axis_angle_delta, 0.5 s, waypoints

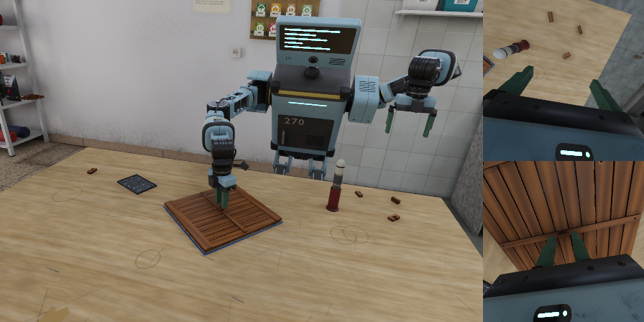R 677 -248 52, -1 1 -100, 66 75 0, 32. L 480 346 329, 0 0 -100, 0 100 0, 110. Base. Camera 1593 17 646, -89 -19 -41, -23 97 4

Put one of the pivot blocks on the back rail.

right position: -0.1 0.1 3.0
left position: 0.0 0.0 0.0
base: 0.0 0.0 0.0
